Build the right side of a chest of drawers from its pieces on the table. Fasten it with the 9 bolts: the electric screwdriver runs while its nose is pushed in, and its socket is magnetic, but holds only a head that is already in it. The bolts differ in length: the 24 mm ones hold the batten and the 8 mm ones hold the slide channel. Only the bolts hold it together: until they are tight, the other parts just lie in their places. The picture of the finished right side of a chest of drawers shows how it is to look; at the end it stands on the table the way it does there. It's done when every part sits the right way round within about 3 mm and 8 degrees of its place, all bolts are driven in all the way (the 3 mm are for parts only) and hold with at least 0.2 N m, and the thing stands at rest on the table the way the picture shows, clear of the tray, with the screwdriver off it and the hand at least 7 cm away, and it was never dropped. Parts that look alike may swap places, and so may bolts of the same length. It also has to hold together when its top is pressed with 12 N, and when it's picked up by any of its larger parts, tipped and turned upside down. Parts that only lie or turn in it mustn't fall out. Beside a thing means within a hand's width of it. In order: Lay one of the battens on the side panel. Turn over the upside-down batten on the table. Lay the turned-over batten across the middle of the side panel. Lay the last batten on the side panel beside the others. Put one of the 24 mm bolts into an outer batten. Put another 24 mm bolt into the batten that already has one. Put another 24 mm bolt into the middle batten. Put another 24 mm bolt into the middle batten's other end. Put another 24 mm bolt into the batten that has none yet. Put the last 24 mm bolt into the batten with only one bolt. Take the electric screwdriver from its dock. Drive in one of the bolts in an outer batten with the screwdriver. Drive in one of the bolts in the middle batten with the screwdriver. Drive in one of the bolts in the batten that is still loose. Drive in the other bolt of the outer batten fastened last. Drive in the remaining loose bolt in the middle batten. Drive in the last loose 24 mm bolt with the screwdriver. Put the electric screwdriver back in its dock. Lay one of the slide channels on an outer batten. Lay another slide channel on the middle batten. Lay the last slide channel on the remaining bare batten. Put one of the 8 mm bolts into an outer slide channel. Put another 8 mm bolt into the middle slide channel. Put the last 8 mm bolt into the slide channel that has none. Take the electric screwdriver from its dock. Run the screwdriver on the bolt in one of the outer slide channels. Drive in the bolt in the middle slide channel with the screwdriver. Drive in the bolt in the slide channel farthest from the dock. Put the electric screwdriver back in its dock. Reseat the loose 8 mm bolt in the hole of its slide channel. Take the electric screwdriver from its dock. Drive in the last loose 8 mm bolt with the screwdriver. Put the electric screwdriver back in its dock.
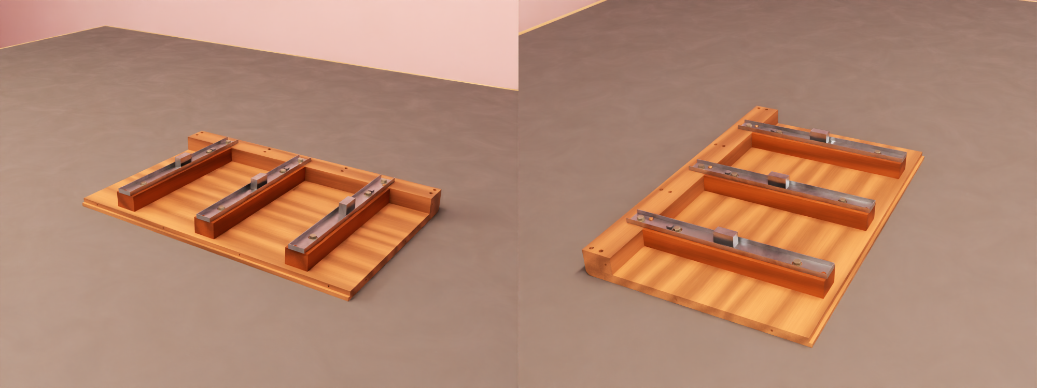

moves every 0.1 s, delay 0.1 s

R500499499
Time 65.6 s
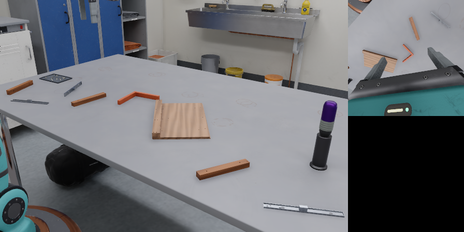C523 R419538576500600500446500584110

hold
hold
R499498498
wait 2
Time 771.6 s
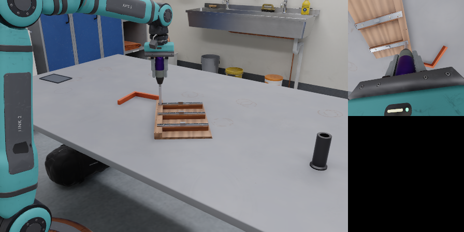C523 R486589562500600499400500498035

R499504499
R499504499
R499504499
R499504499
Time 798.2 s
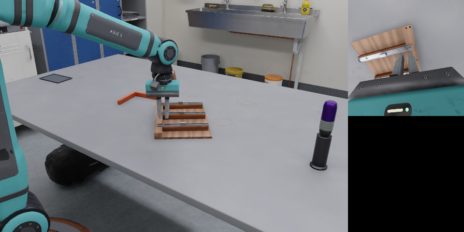C523 R491612514500600499400500504012

R500505495500513500500
R499505495500513500500
R499505495500513500500
R500505495500513500500
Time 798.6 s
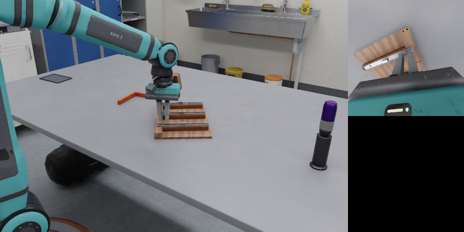C523 R491614513500600499402500518012

R500505495500513500500
R500504496500510500500
R500504497
R500503498
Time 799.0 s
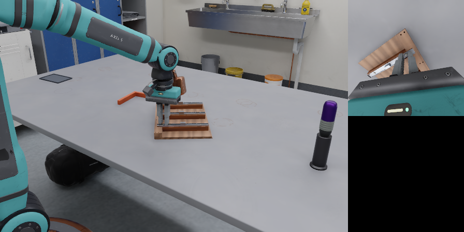C523 R491616511500600499406500533012

R500502499
R500501500
R499501500
R499501500
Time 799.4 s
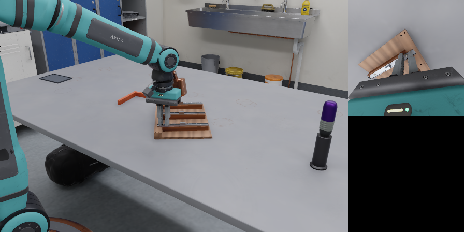C523 R491617511500600499406500534012

R499501499
R499501499
hold
R499499499
hold
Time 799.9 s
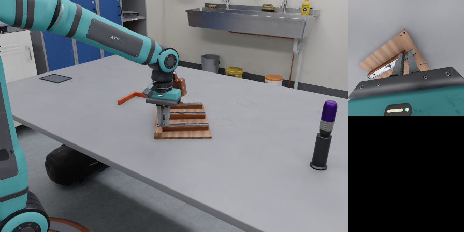C523 R491617511500600499406500534012

hold
hold
R500499500
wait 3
R499499500501500500497
hold
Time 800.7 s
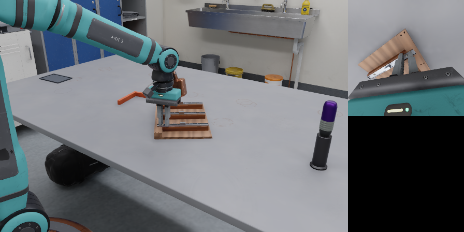C523 R491617511500600499406500534012

R499499500500500500496
hold
R500499499500500500497
hold
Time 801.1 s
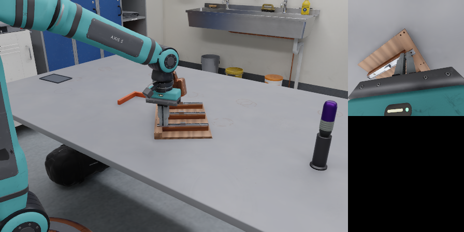C523 R491617511500600499406500534005

hold
hold
hold
R499499500500500500508
hold
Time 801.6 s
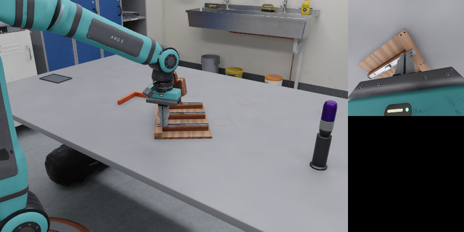C523 R491617511500600500406500534002

hold
hold
hold
hold
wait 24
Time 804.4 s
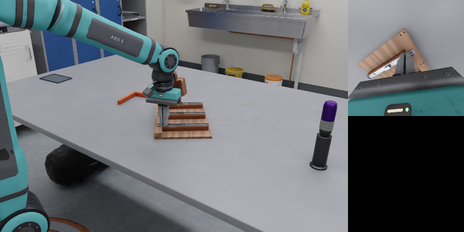C523 R491617511499600499406500534003

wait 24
R499498499
R499497499
R499495499
R499494500
R499493500
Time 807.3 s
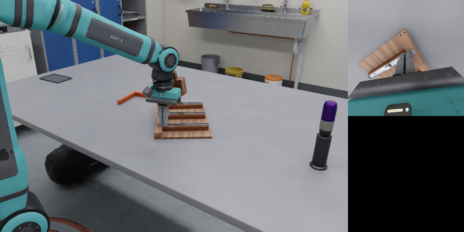C523 R491617511499600499406500534003

R498494500500502499500
R497495499500505499500
R494496499500510500500
R492497500500515500500
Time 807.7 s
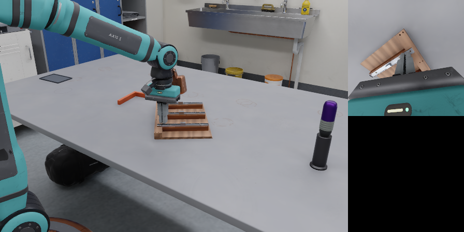C523 R490615511500600499407500537003

R489498500500520500500
R487499500500524500500
R485499499500526500500
R485498500500528500500
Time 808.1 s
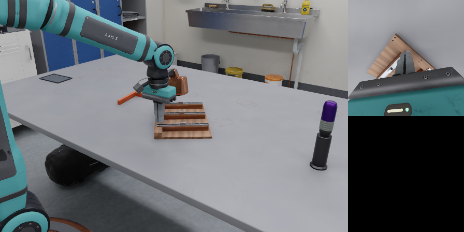C523 R488615511500600499417500555003

R484498499500528500500
R484499499500529500500
R484500499500528500500
R486500499500528500500
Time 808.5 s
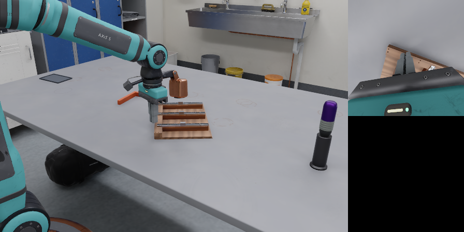C523 R482614511500600500444500583003

R487501499500526500500
R487502499500526500500
R487504500500523500500
R489506500500520500500
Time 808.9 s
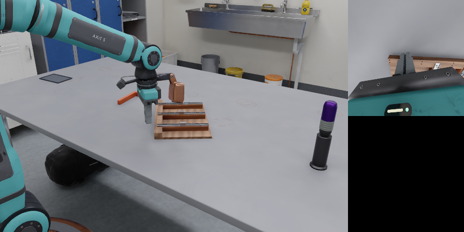C523 R477615511500600500474500596003

R491508500500516500500
R493510500500513500500
R495511500500510500500
R497511499500508500500
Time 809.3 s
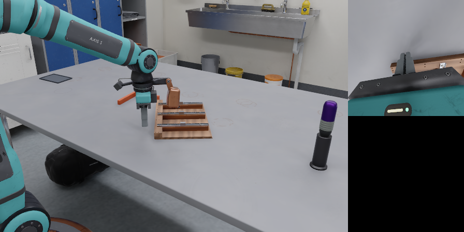C523 R475618511500600500491500600003

R498510499500506500500
R499507499
R499505500
R500503499
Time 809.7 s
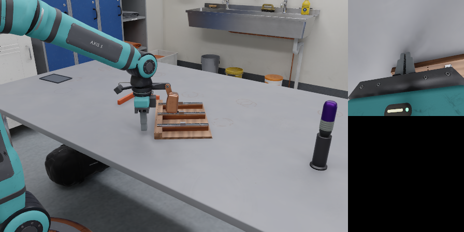C523 R474622511500600500500500600003

R500503499
hold
R499501500
R499500500
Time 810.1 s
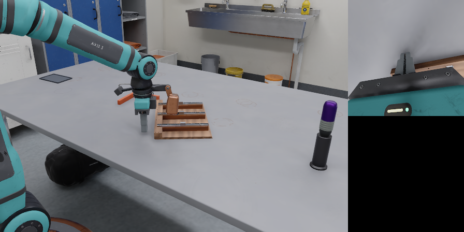C523 R474623511500600500500500600003

hold
hold
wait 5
R499499499500500500514
R499499499500500500507
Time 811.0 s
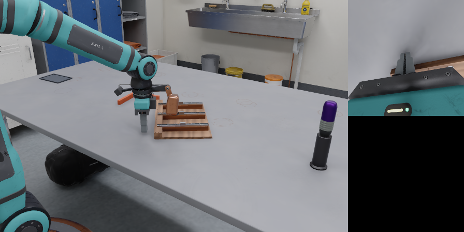C523 R474623511500600500499500600005

hold
hold
hold
R500497500
R500495500
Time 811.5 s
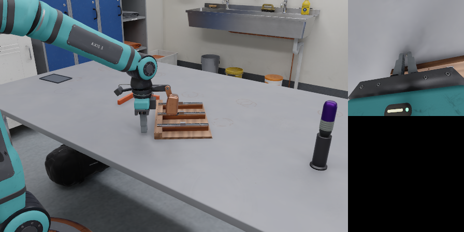C523 R474623511500600500499500600010

R500492500
R500491499500500500520
R502489499
R505487499
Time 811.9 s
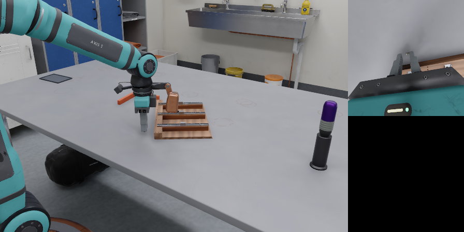C523 R474622511500600500499500600020

R507485500
R507486500
R505490500
R503494500
